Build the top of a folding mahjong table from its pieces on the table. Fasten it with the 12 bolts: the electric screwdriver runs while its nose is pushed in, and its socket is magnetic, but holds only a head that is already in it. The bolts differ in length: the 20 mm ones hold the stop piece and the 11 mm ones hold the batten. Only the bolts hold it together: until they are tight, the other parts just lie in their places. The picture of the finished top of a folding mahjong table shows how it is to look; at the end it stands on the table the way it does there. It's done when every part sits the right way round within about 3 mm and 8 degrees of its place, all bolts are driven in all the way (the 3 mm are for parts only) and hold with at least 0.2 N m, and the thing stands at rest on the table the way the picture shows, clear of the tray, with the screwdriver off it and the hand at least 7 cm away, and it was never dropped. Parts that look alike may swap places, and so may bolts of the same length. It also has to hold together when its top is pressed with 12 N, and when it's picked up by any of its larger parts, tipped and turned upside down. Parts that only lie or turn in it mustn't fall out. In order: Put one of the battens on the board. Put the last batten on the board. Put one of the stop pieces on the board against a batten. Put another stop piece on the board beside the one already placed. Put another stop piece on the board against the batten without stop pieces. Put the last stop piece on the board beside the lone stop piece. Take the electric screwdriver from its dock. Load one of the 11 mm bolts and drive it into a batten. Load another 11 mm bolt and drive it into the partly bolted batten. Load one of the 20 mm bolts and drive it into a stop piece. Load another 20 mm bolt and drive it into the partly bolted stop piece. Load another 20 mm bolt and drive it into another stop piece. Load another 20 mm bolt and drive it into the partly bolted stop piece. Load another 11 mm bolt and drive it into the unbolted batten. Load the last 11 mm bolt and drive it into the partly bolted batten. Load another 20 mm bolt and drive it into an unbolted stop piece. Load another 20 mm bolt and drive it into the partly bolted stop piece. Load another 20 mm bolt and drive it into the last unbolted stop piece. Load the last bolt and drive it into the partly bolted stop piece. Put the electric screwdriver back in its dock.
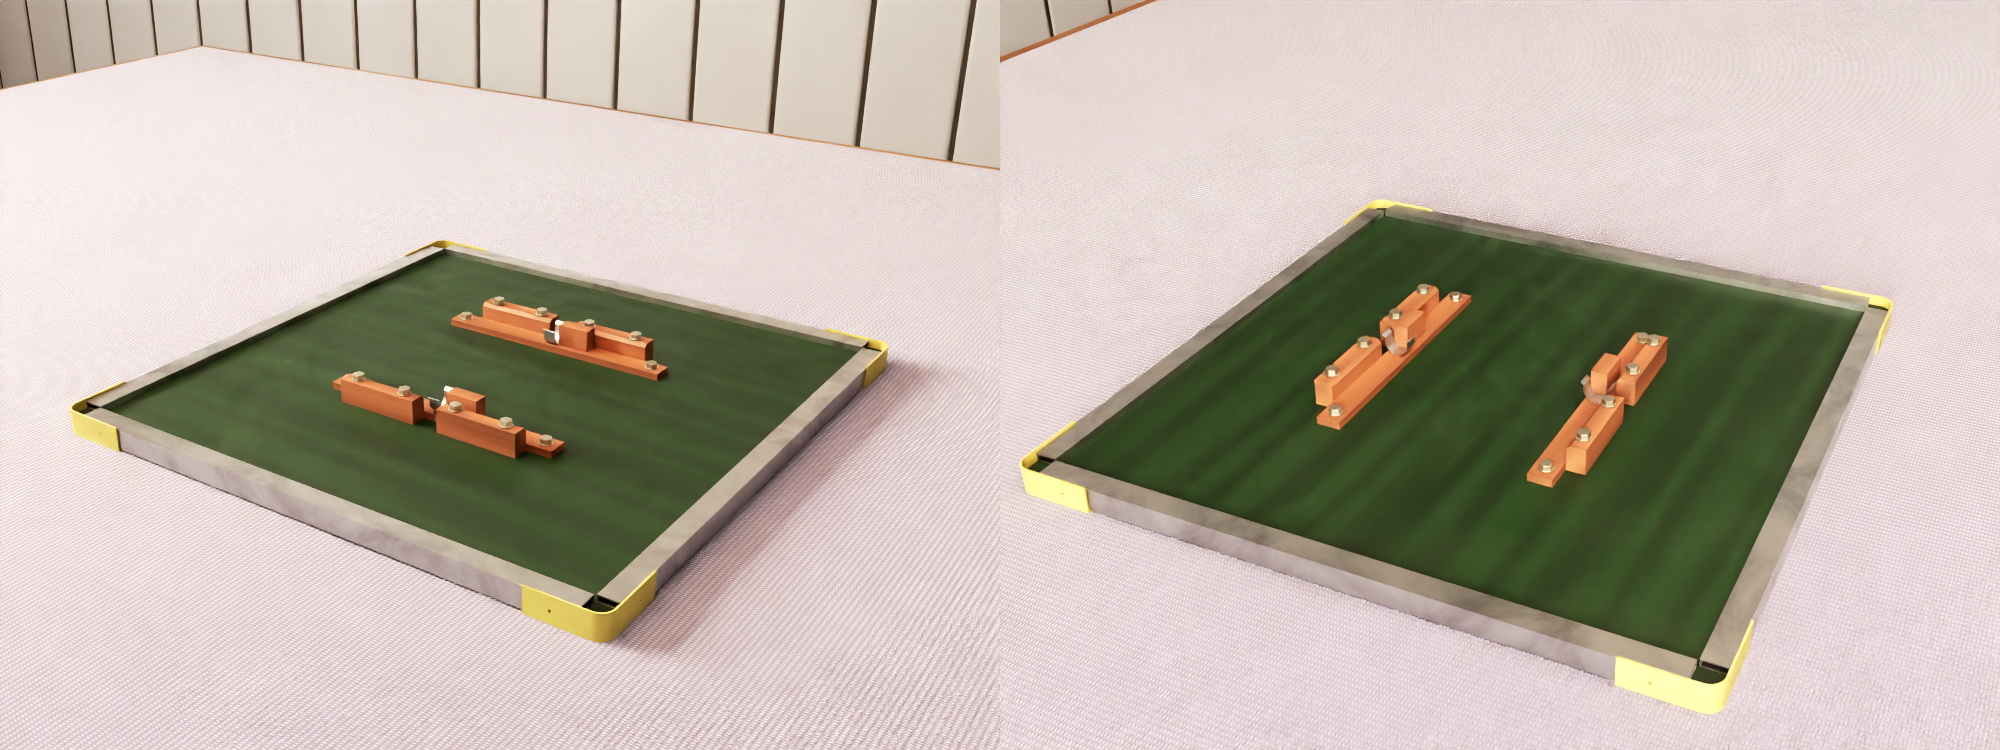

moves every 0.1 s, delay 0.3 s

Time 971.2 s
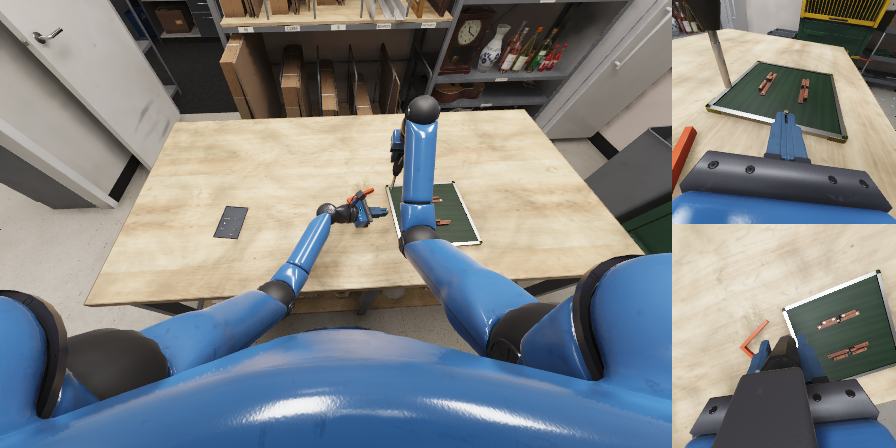C559 R553639398505594534599499488037e553630313 L545676370592530526524509403002e462646282

R453490498 L455500522500492494500
R453489498 L456502523500492494500
R452490498 L456502523500491494500
R452490499 L456503522499491494500
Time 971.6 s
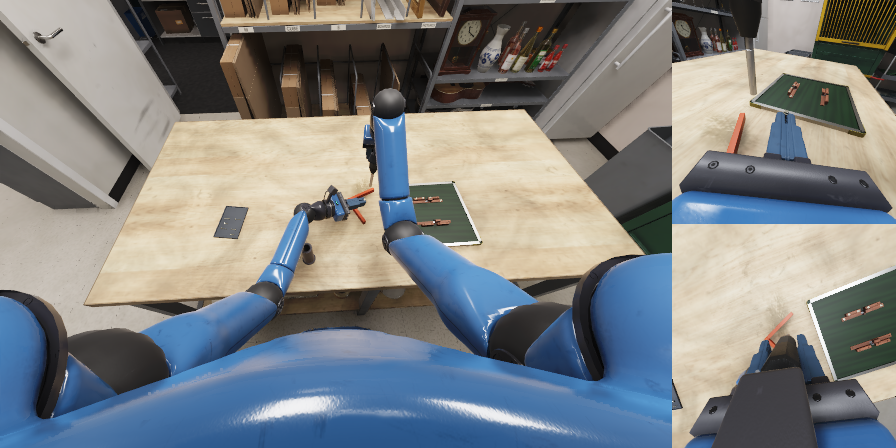C559 R531635398505594534599499488037e543627314 L525674380591519537536508407002e455647282

R456492499 L459502520499492494500
R461493499 L464501517500493495500
R468496499 L474502512500494497500
R474499499 L484501507499496498500
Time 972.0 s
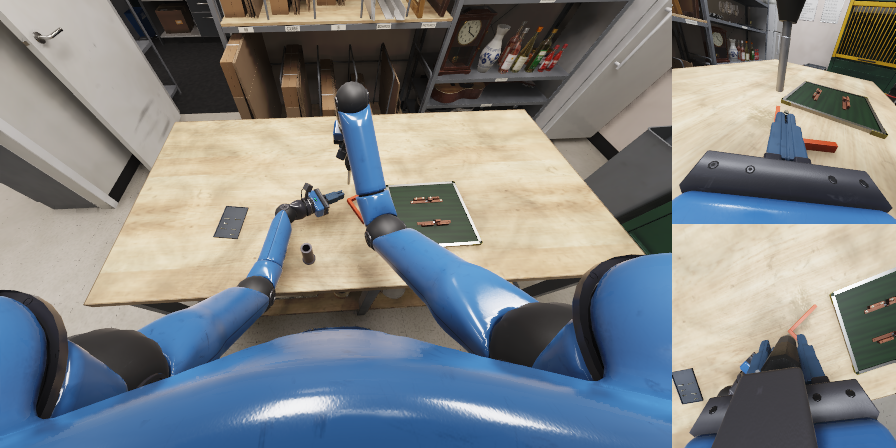C559 R510631398505594534599499488037e531622316 L505675390587510549549504413002e450646285

R481500499 L493500503
R488499499
R495499499 L500499499
hold
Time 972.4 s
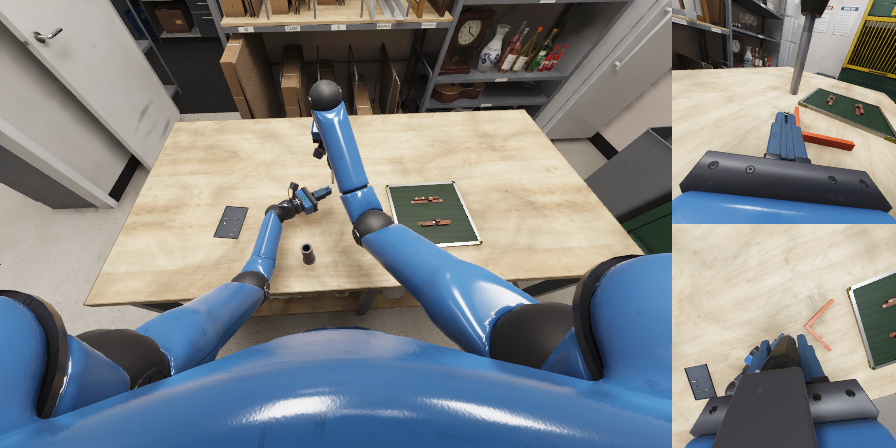C559 R496630398505594534599499488037e523618316 L495676395583507555555500417002e446644288

R500498500
hold
R500498499
hold
hold
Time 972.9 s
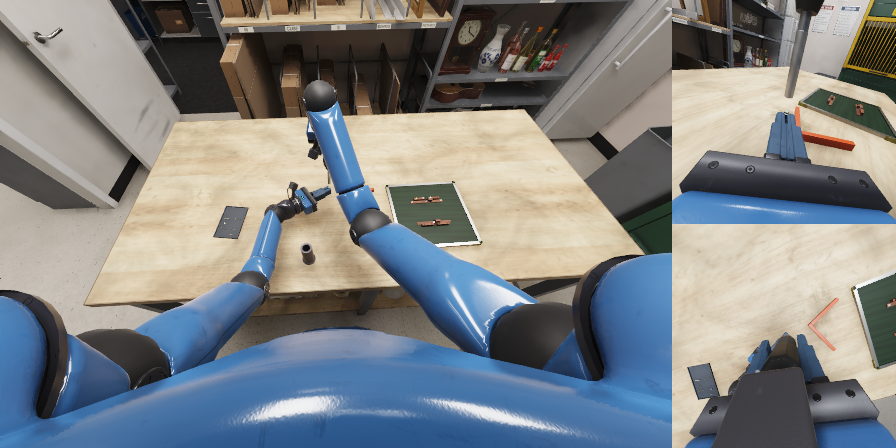C559 R494631398505594534599499488037e521617316 L495676395583507555555500417002e446644288

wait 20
R500502499
R499508498
R499510497
R500507498
R500503499
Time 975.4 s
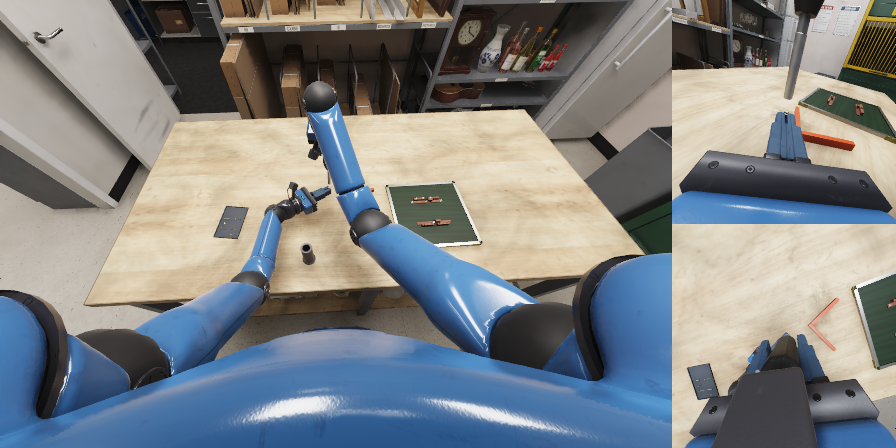C559 R494631398505594534599499488037e522617316 L495676395583507555555500416002e446644288

R500502499
R500501500
R499499501
L500498500
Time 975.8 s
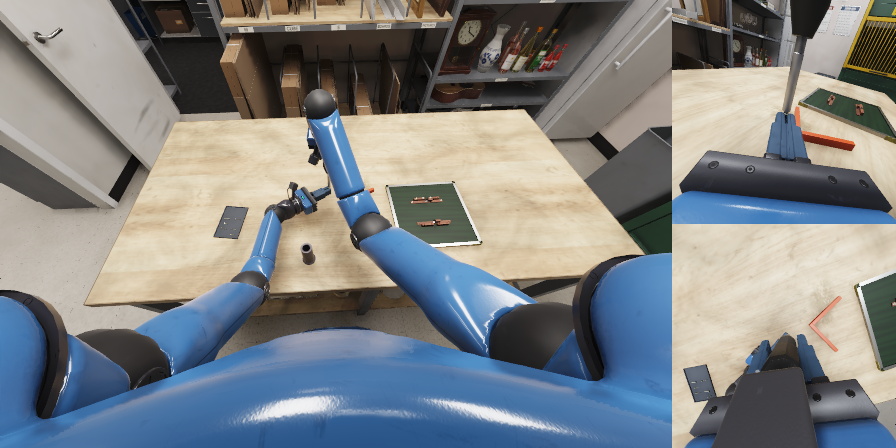C559 R494635398505594534599499488037e522620315 L495676395583507555555500416002e446644288

R498499498
R499499497
R501499496
R503499498
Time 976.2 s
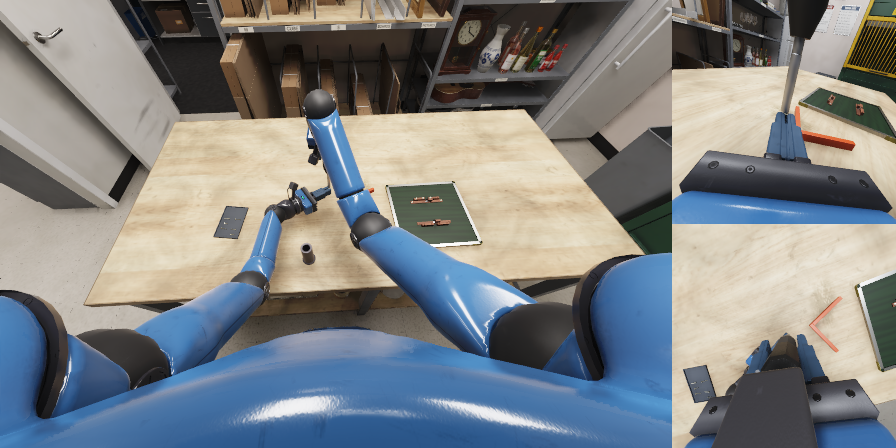C559 R494636398505594534599499488037e522619315 L495676395583507555555500416002e446644288

R504499501
R502499502
R499500502
R498500500
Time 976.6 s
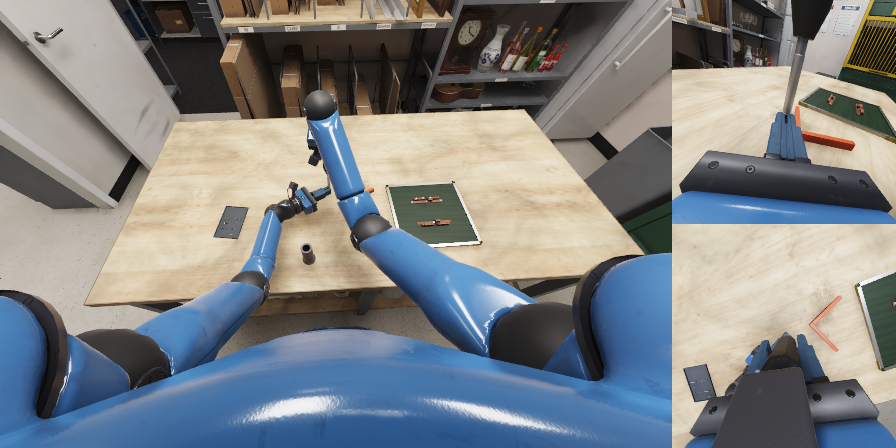C559 R494635397504594534599500488037e522620314 L495676395583507555555500416002e446644288

R498501498
R499503497
R500505498
L501497500501500499500
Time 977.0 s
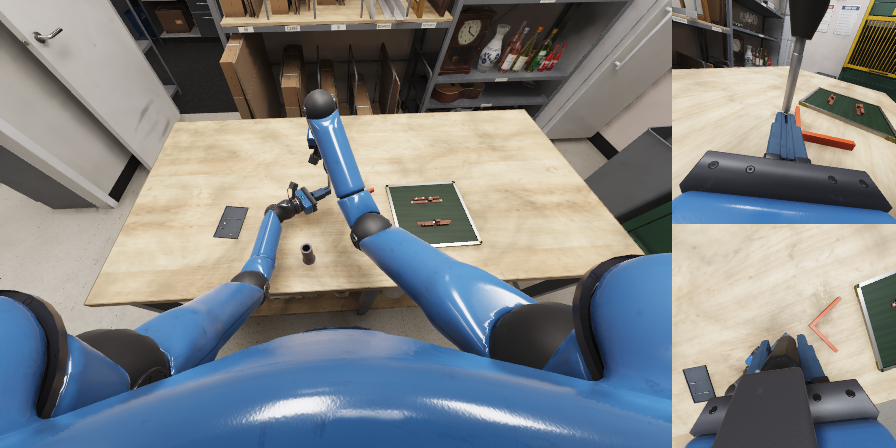C559 R494636398505594534599499488037e522619315 L495676395583507555555500417002e446644288

R500503499
hold
hold
hold
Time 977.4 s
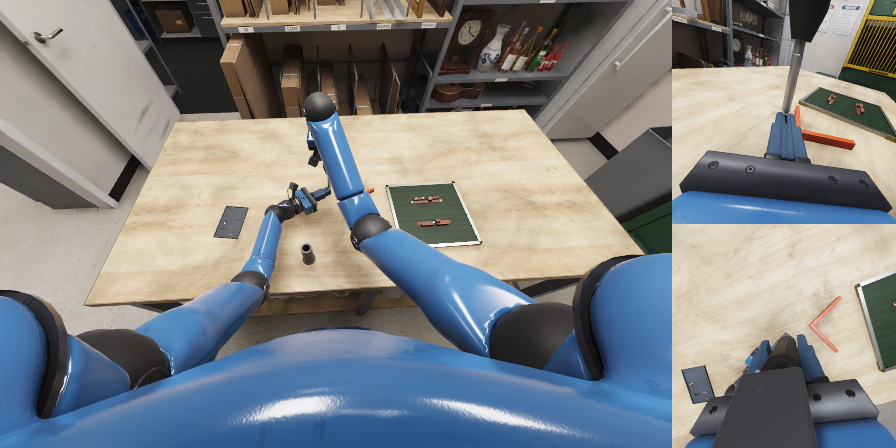C559 R494637398505594534599499488037e522620314 L495676395583507555555500417001e446644288

hold
R500500500
R500498500
R500498500 L500498499
hold
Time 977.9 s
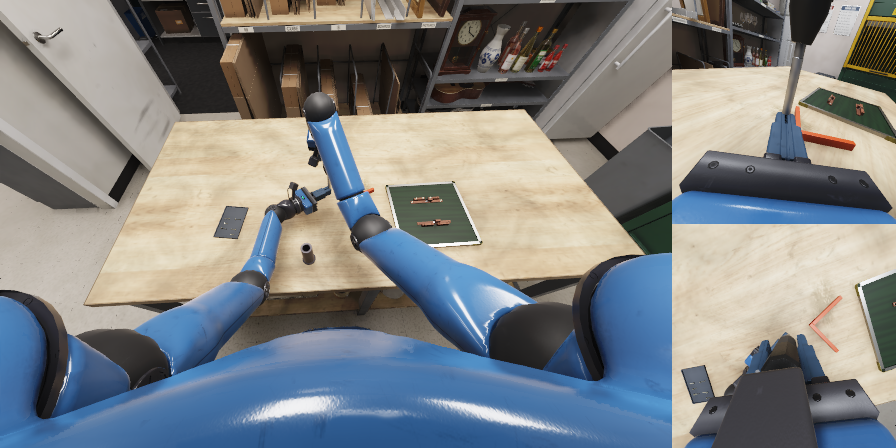C559 R494637398505594534599499488037e522620314 L495676395583507555555500417002e446644288

hold
hold
hold
hold
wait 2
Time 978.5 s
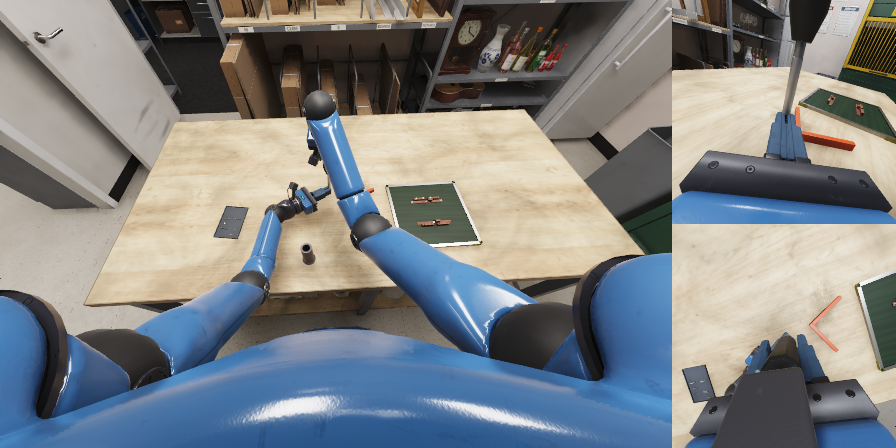C559 R494636398505594534599499488037e522620315 L495676395583507555555500417002e446644288

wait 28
L500499499500500500514
L500499499500500500511
hold
hold
hold
hold
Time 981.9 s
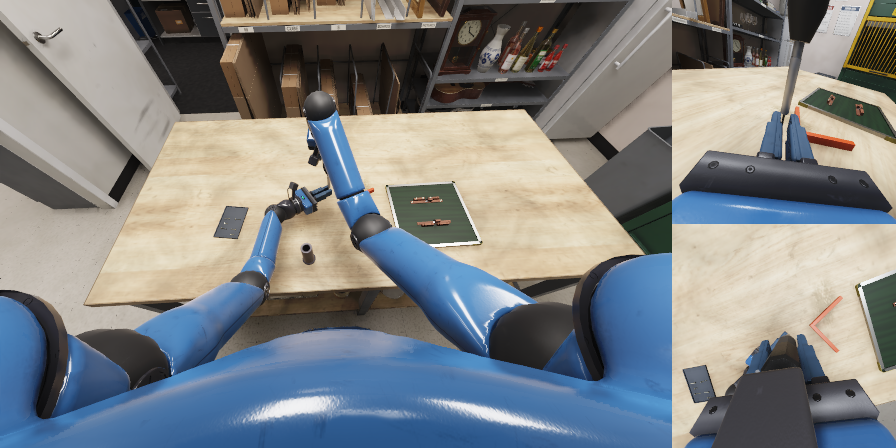C559 R494636398504594534599500488037e522620314 L495676395583507555555500417016e446644288

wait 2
R500497499
R500495499 L498499498
R503493499 L494499495501500501500
R512492500 L488499492504501503500
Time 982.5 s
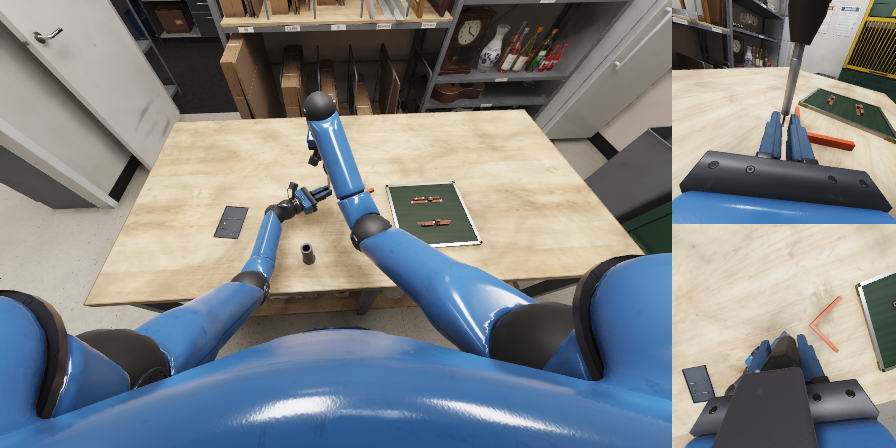C559 R494637398505594534599499488037e522620314 L495676395583507555555500417013e446644288

R522493500 L483499491508501507495
R535497500 L479501491514502514500
R545501501 L477502491520504520500
R549503501 L476502492524506525500
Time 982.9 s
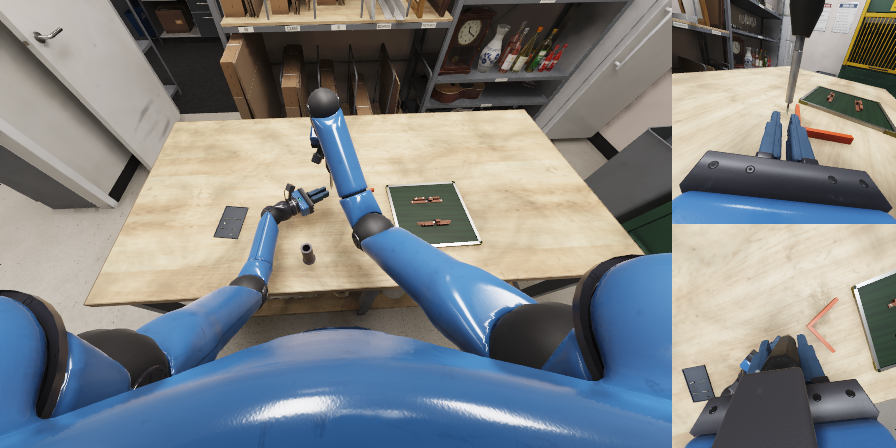C559 R496635398505594534599499488037e523620315 L492675393583507555555504416013e445645286

R550505501 L475503493527507527500
R550505500 L474503493527508528500
R549504500 L474504493526508529500
R549504500 L474504493526510529500
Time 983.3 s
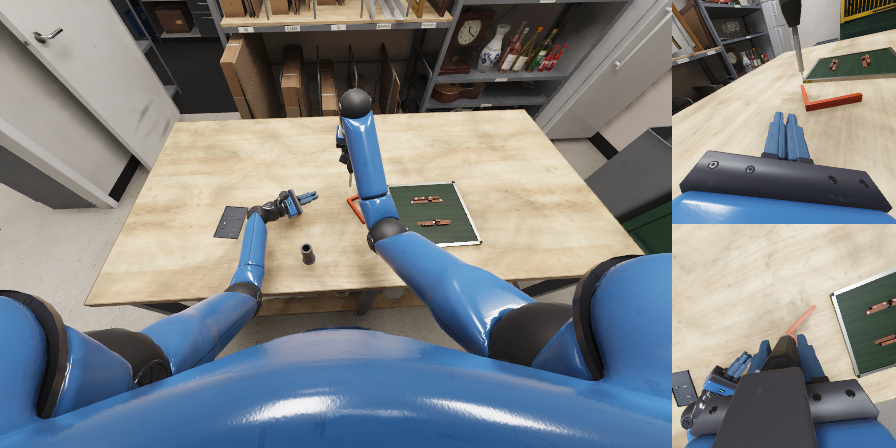C559 R517635398504594534599500488037e533624315 L480677389583517553539549422005e442647282

R550503501 L474504493525511529500
R549503501 L474503494523512529500
R548503500 L474503494522513529500
R549502500 L473503494522514529500
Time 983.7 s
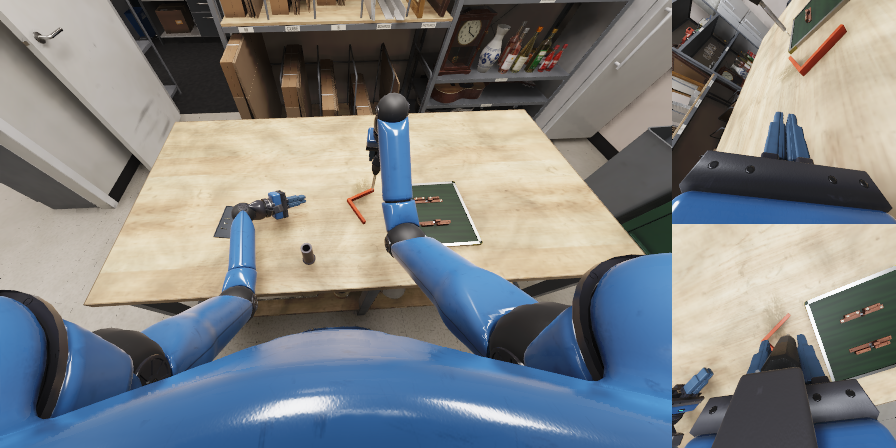C559 R540638399504594534599500488037e544629314 L468679386580533551499585448005e439648279

R549502501 L473504493520515528500
R549503501 L473504494518515528500
R550503500 L474503494517516528500
R550503500 L473504493516518528500
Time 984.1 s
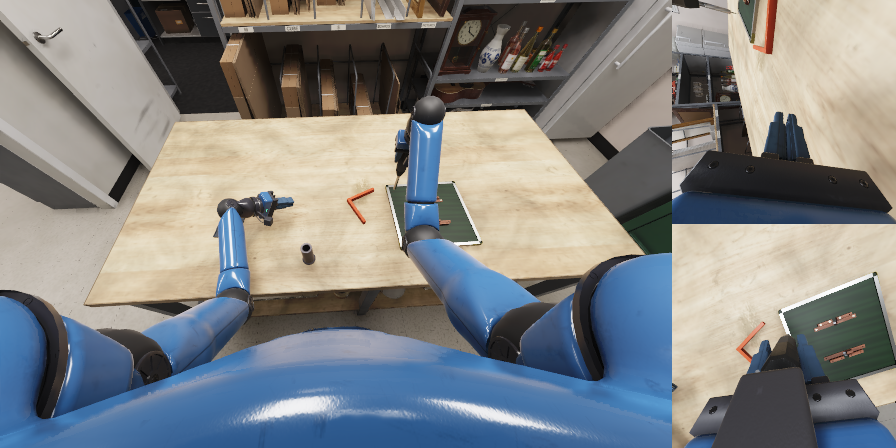C559 R562640399504594534599500488037e555630313 L456680383572549549452586484005e436648278

R549504500 L473504494514519528500
R549504500 L473503494512519527500
R548503500 L472503493510520526500
R541504500 L472504492508521526500
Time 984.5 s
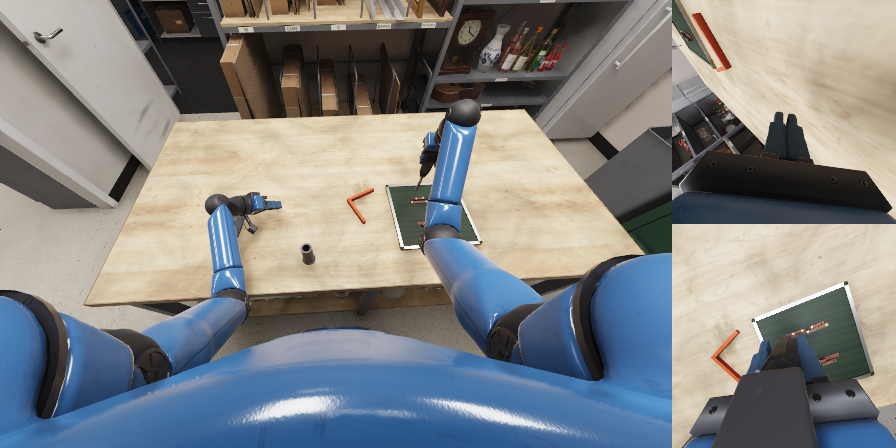C559 R584643400504594534599500488037e566629313 L444682381559565547421557521005e435648278

R532505500 L473504492507522525500
R518505500 L473503492505522524500
R507502500 L471502492503523524500
R501500500 L471503492501523522500
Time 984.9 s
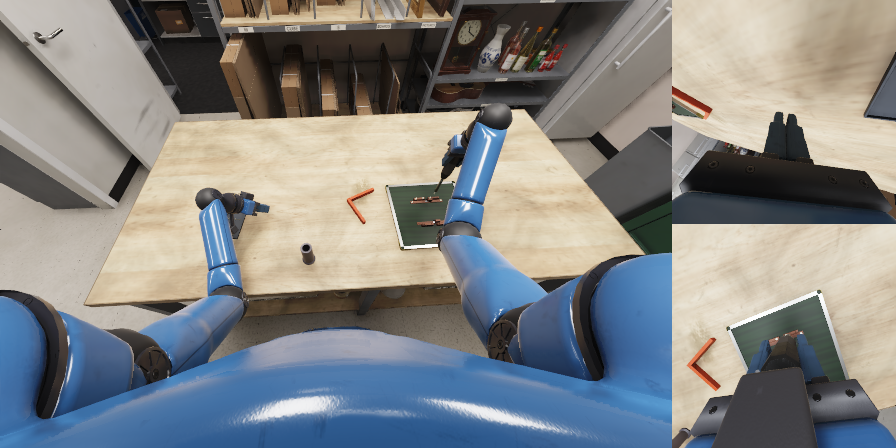C559 R604646400504594534599500488037e576626313 L431684378544580541417518554005e433648279

L472503492499523521500
R499498499 L472503491497524520500
L472502491495525518500
L472502491493525516500
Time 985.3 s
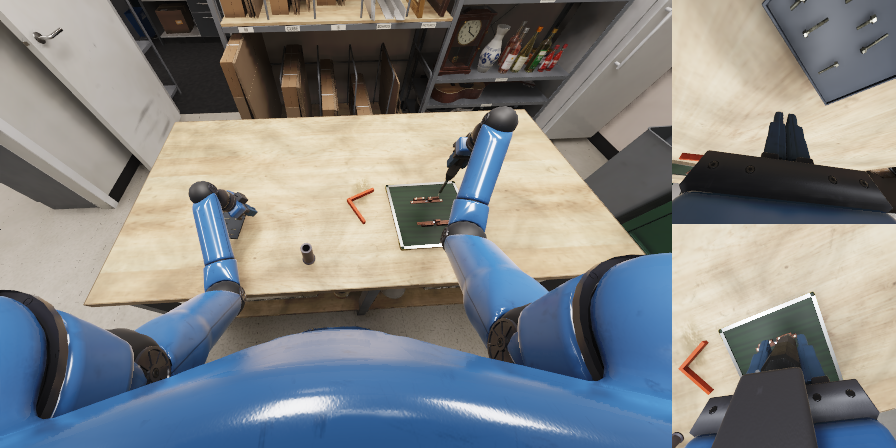C559 R607647400505594534599499488037e579625312 L419686374527591531441490580005e431646282

L473502491491525515500
L476501491490522512500
L479501492490519509500
L485500494492514506500
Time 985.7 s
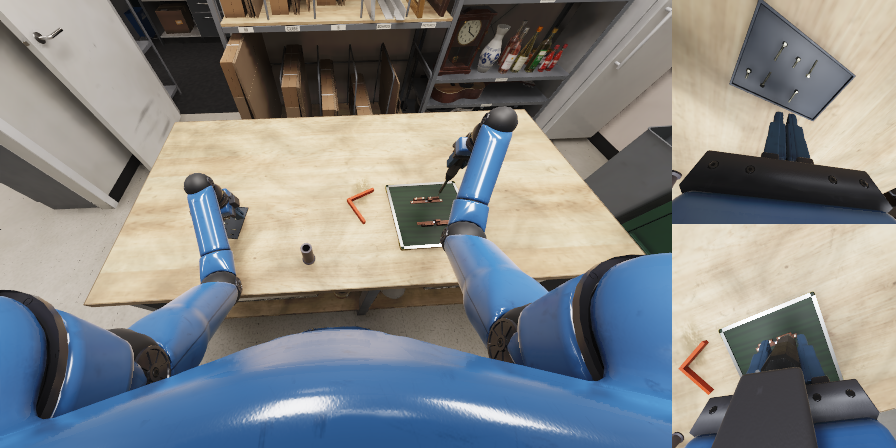C559 R607647400504594534599499488037e578625312 L406687371511598515479487597005e429643287

L491499496495508503500
hold
L499500499499501500500
hold
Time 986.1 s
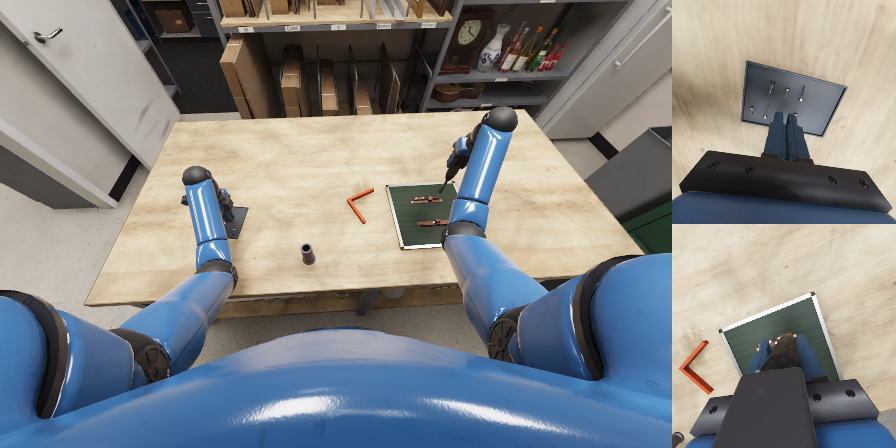C559 R607647400505594534599499488037e579625312 L398687368501600501506499600005e427639293

hold
hold
hold
hold
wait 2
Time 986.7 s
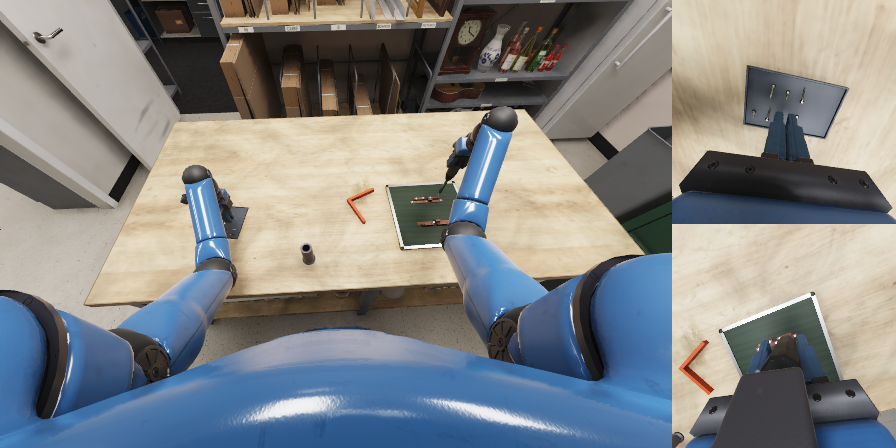C559 R607647400505594534599499488037e578625312 L398687367501600499507501600005e426638294

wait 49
R500499499 L498502500500499500500
R499502498 L495507501500497500500
R499504497 L492510501501495501500
R500503498 L491512500501495501500
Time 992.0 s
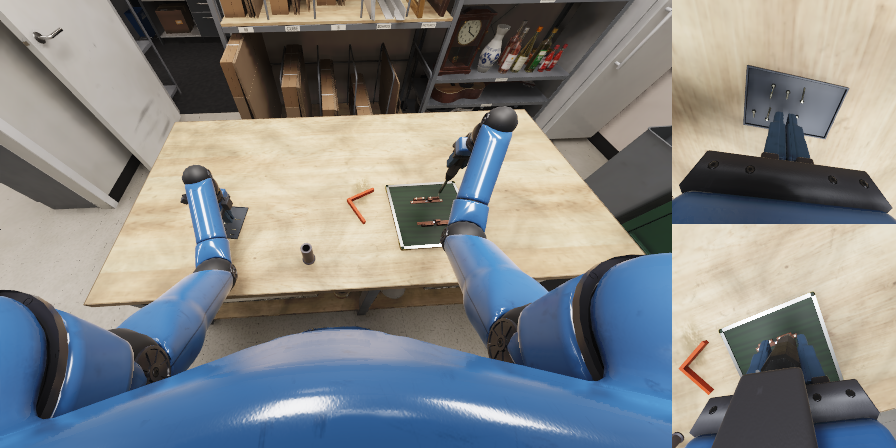C559 R607647400505594534599499488037e578625312 L398687367501600499507501600005e426638294

R500502499 L492511500500496500500
R500501499 L496508500
R500500500 L499505499
R501499500 L500504499
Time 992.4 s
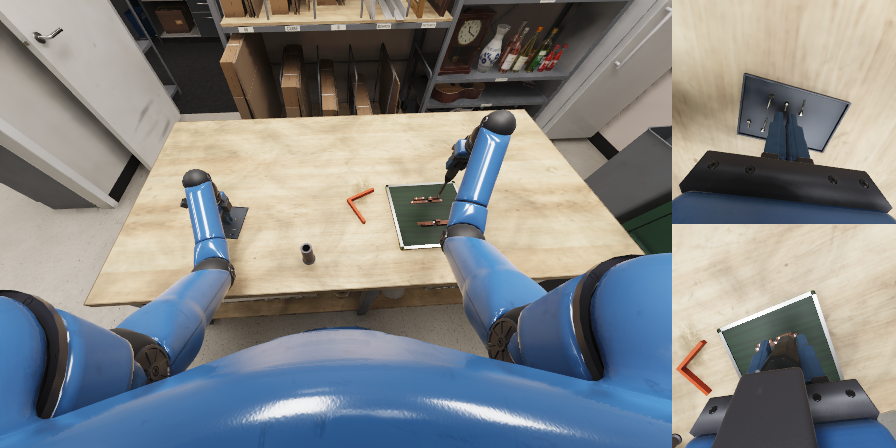C559 R607649400505594534599499488037e578626312 L394692368500600499500501600005e425638294

R501498500 L499503499
R499498500 L497501500
R498498500 L496501500
R497498498
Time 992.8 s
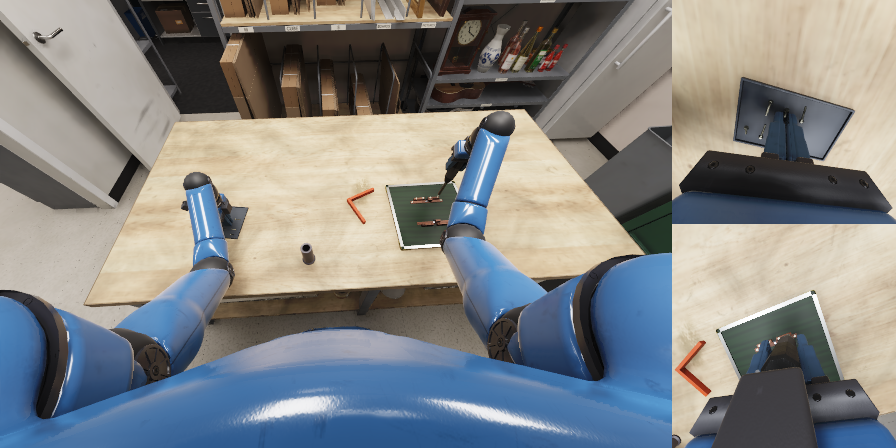C559 R607650400504594534599500488037e578627311 L394695368500600499500501600005e425637294

R499499497 L499501499
R501499497 L500501499
R503499498 L500501499500500500494
R503499501
